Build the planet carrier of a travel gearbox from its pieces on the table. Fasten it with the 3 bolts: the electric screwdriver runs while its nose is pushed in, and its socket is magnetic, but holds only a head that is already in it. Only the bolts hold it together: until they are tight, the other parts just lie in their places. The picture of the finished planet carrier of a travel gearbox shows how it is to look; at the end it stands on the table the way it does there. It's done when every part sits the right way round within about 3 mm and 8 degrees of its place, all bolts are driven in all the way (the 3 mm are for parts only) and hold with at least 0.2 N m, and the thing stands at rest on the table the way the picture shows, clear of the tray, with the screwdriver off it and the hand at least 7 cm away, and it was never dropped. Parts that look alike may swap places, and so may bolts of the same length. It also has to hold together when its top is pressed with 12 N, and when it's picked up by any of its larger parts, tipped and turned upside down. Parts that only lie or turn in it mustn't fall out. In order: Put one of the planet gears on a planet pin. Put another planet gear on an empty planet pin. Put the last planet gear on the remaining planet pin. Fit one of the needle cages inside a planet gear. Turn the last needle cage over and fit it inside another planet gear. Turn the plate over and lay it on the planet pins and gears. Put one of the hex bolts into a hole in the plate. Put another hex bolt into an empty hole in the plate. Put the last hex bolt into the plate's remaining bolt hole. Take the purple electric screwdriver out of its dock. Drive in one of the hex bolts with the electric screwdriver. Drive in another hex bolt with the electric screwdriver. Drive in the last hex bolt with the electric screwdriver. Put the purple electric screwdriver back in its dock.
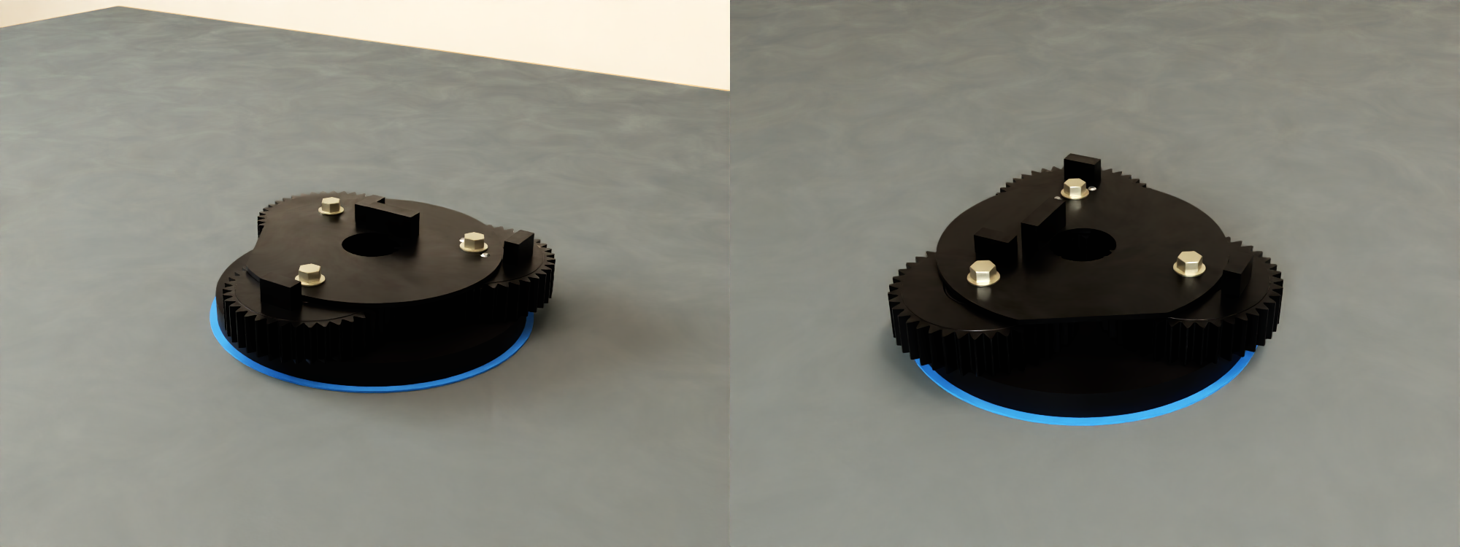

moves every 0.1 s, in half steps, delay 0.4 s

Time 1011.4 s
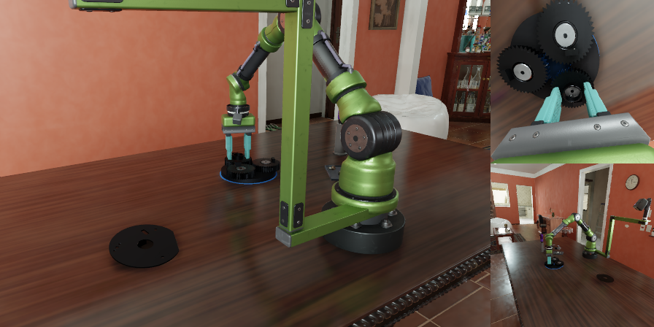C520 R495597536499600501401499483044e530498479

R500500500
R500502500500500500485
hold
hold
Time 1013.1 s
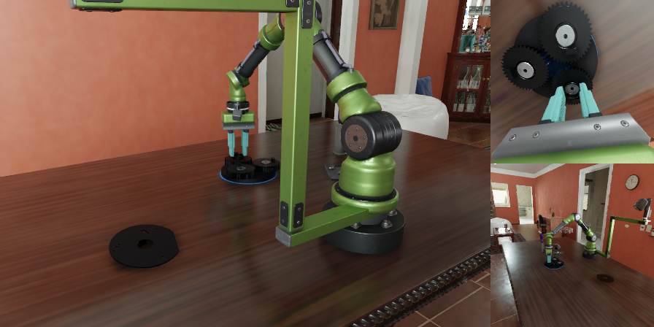C520 R495596536499600500401499483029e530497479

R502510499
R500508500
R500506500
hold
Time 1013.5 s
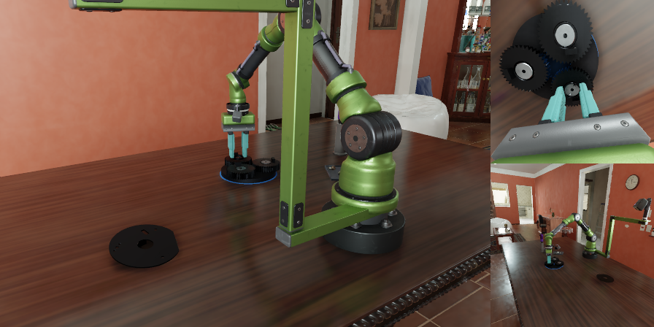C520 R495597536499600500401499483029e530498480

hold
hold
hold
hold
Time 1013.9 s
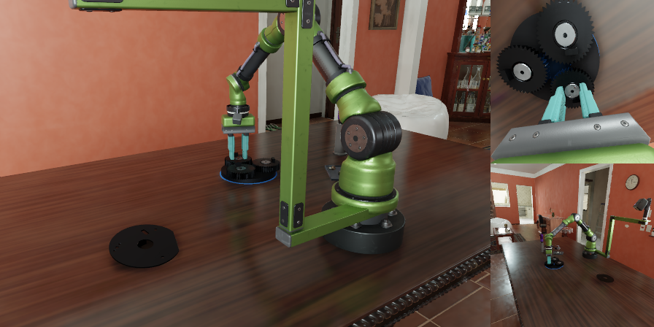C520 R495598536500600500401500483029e530499480

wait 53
R500496500
R502486499500500500505
R516470499
R535458498500496500506
R563462497500490500500
R588478494500488500510
R601488493500486500500
R603490491500486500504
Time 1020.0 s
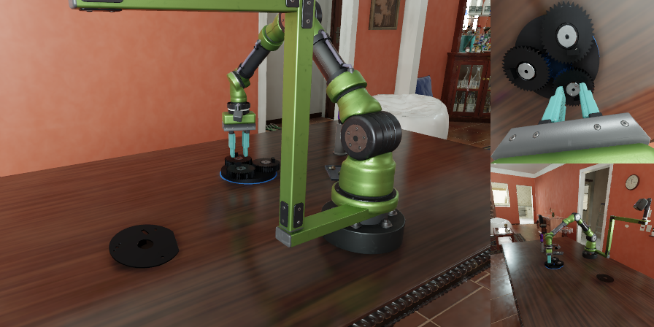C520 R497594535500600500401500483029e533495478

R604490490500486500500
R604492490499484498504
R604494490499484498500
R604496490500486500504
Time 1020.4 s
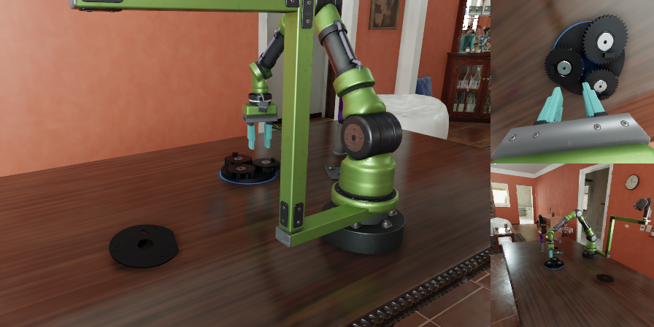C520 R517589534499600500404499473043e544488474

R604498490500486500500
R604498490499486498504
R604500490499486498500
R606502489500484500500
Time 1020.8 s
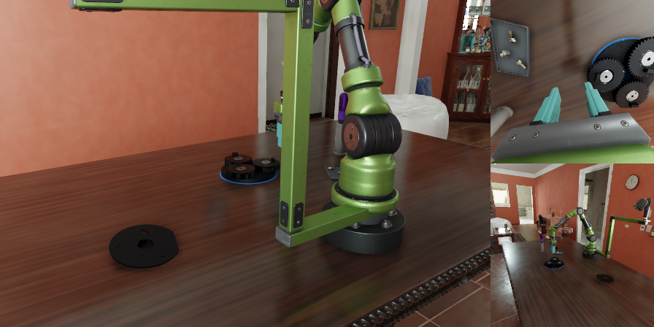C520 R537587532500600500407500463047e551485471

R607502491502484499500
R606500494502486499500
R605500492499486498500
R604502490499486498505
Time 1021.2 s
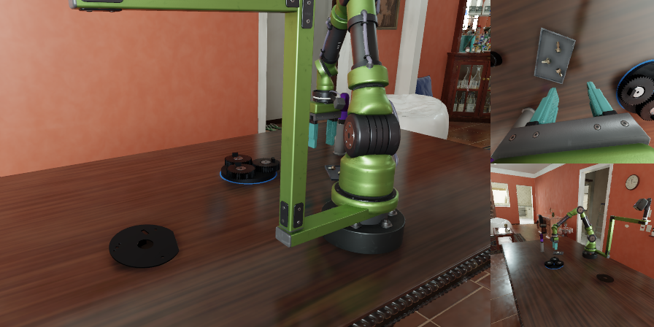C520 R560587530500600500411499454055e559483468

R604506490500486500500
R601508490500486500500
R587514490502486499500
R571522491502490499497e522518522
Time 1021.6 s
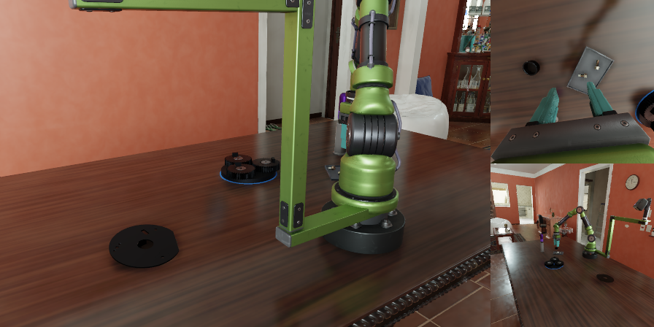C520 R584587529500600500417500444055e567483468

R545524496499494498500
R519522499e502512521
R507516500502500499507
hold
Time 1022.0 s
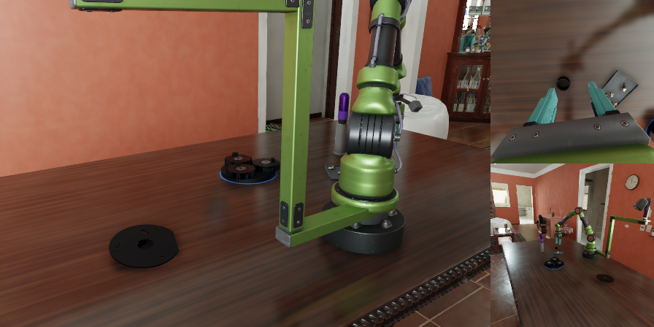C520 R607590526499600500424500434060e577487472

R500500500500500500500
hold
hold
hold
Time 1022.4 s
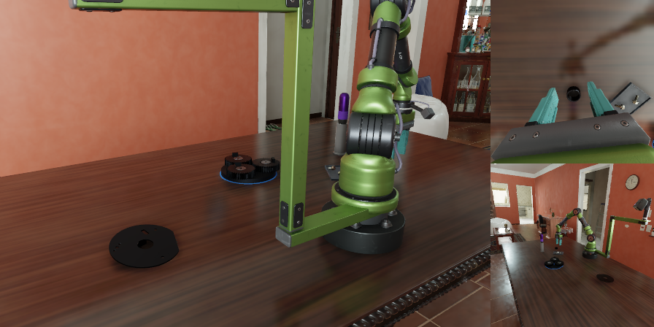C520 R612594526500600500426500433057e577489475

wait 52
R500502500499498498500
R498502501497498495500
R498502504492496491500
R499504506486494483500
R498506504483490478503
